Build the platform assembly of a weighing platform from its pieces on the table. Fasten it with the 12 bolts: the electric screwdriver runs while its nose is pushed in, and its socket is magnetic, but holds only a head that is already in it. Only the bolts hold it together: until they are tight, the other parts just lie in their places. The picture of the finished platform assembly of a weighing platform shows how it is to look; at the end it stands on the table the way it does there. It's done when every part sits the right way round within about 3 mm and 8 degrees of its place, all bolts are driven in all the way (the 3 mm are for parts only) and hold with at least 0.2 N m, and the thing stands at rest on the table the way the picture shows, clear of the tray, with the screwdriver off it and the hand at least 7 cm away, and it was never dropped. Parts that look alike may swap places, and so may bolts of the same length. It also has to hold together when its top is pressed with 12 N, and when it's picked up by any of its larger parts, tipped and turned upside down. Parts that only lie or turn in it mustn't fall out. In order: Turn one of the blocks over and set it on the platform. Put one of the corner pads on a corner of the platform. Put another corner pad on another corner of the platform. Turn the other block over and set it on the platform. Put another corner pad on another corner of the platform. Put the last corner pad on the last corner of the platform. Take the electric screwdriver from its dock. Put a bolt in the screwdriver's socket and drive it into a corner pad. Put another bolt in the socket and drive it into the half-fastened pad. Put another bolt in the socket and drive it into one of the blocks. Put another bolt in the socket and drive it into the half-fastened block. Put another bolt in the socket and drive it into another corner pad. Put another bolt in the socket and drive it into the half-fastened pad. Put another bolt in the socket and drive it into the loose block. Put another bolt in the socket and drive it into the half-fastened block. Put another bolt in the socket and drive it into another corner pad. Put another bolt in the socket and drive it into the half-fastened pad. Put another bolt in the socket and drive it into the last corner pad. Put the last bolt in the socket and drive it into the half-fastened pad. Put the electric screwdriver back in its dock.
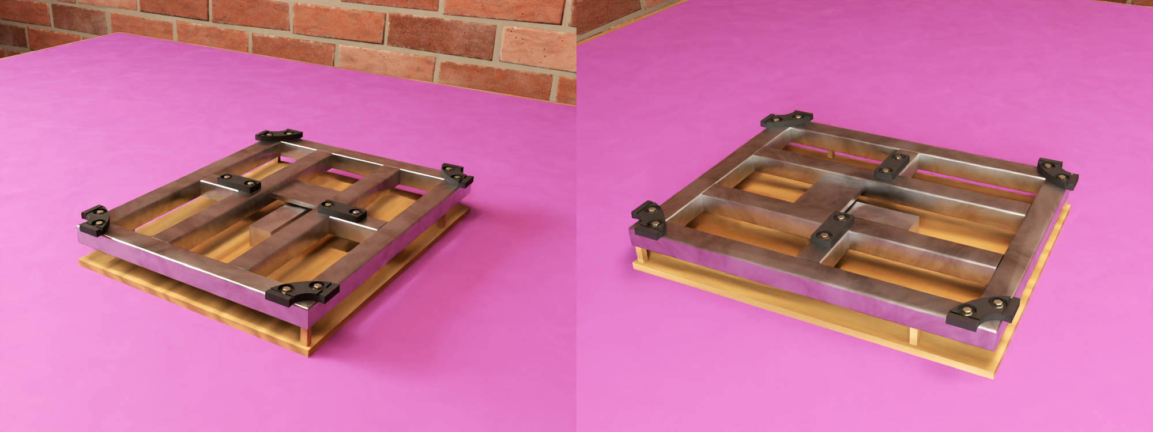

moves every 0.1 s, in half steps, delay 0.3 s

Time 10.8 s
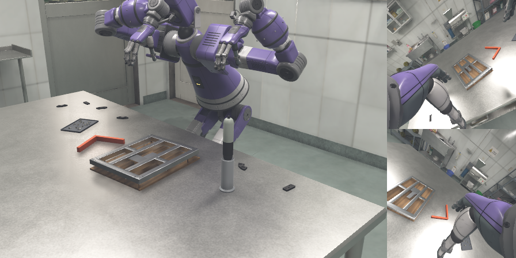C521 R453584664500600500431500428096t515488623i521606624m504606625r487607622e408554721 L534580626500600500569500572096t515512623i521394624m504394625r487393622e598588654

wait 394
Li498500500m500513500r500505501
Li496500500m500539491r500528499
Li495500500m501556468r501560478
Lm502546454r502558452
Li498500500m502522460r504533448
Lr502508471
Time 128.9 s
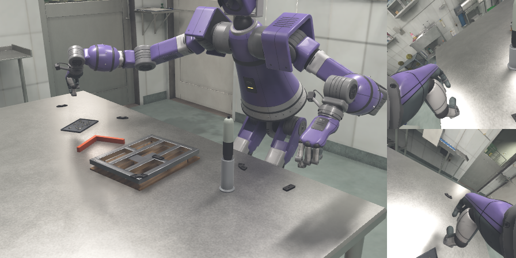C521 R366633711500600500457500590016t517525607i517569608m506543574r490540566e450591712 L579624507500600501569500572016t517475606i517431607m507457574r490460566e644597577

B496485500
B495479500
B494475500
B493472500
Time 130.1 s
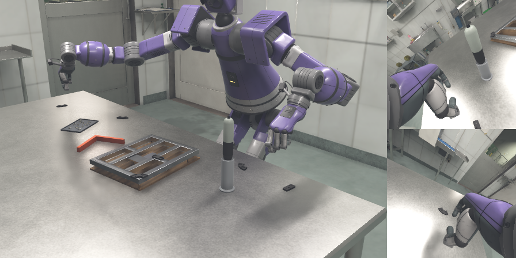C521 R350633737500600500457500590016t517525607i517569608m506543574r490540566e435591736 L563624533500600501569500572016t517475606i517431607m507457574r490460566e629597601

B494474500
B494478500
B496484500
B497488500
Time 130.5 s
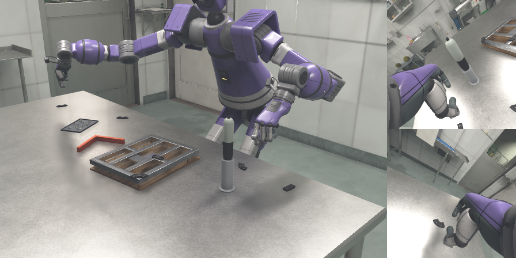C521 R343633748500600500457500590016t517525607i517569608m506543574r490540566e427591748 L556623544500600501569500572016t517475606i517431607m507457574r490460566e621597613

B498494500
hold
R502498498
hold
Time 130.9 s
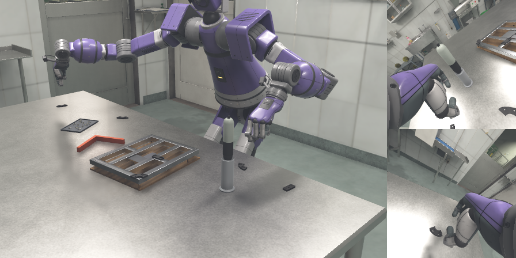C521 R339633755500600500457500590016t517525607i517569608m506543574r490540566e423591755 L552624551500600501569500572016t517475606i517431607m507457574r490460566e617597620

hold
hold
hold
hold
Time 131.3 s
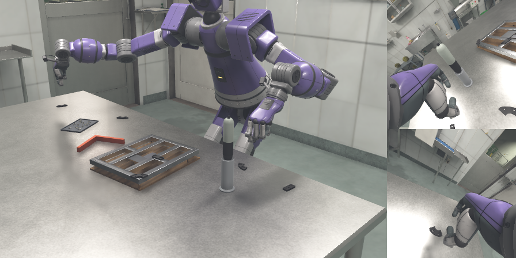C521 R339633754500600500457500590016t517525607i517569608m506543574r490540566e423591755 L552624551500600501569500572016t517475606i517431607m507457574r490460566e617597620

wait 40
R500502500
R500514500
R500528500
R498544500
R498556500
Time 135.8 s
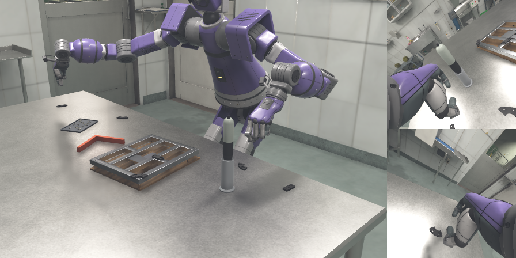C521 R339633755499600500457500590016t517525607i517569608m506543574r490540566e422591755 L552624551500600501569500572016t517475606i517431607m507457574r490460566e617597620

R500562500
R500558502500500500500
R500554500
R500546500
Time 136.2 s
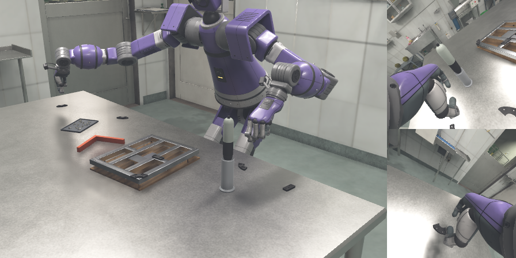C521 R339643755500600500457500590016t517525607i517569608m506543574r490540566e423594753 L552624551500600501569500572016t517475606i517431607m507457574r490460566e617597620

R500538500
R500530500
R500516498
R500506500
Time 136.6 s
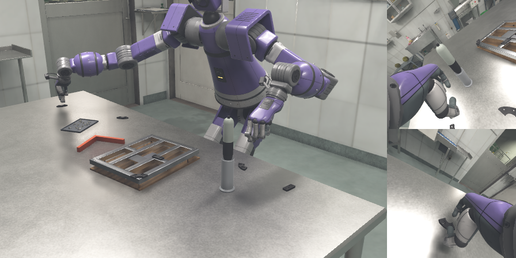C521 R339655755500600500457500590016t517525607i517569608m506543574r490540566e424597750 L552624551500600501569500572016t517475606i517431607m507457574r490460566e617597620

hold
hold
hold
hold
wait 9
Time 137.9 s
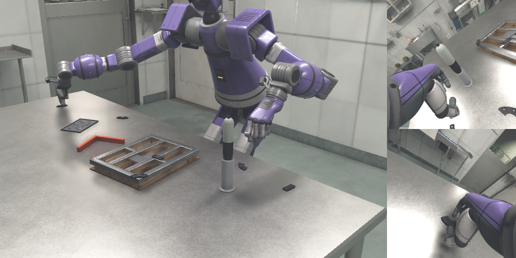C521 R339658755500600500456500590016t517525607i517569608m506543574r490540566e424598748 L552624551500600501569500572016t517475606i517431607m507457574r490460566e617597620

R500502502
R500506504
R502510506498500502500
R502512504
R500510502
R500508498
R500506498
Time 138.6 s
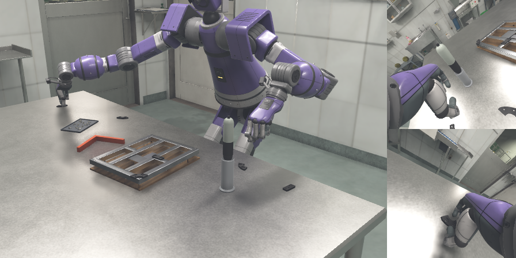C521 R339659756499600499457500590016t517525607i517569608m506543574r490540566e424599749 L552624551500600501569500572016t517475606i517431607m507457574r490460566e617597620

R500504500
hold
Rt500501499i500499500
Rt500505499i500495500
Rt500505500
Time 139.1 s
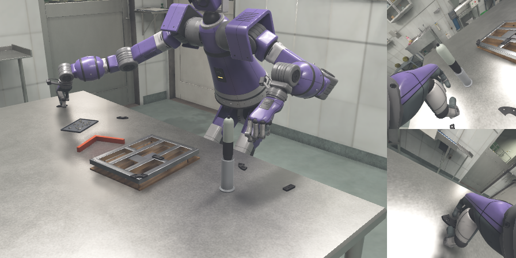C521 R339660756499600499457500590016t517525607i517569607m506543574r490540566e424599748 L552624551500600501569500572016t517475606i517431607m507457574r490460566e617597620

Ri500495500
Ri500496500
Rt500501500i500496501
Rt500502500i500496501
Rt500503500i500496501
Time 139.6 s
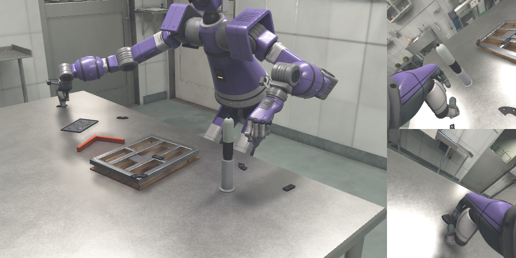C521 R339661756499600499457500590009t517530607i518564607m506543574r490540566e424599748 L552624551500600501569500572016t517475606i517431607m507457574r490460566e617597620

Rt500499500i500499500
Rt500501499i500498499
Rt501504497i501496497m500500497r500500497
Rt501506497i501494497
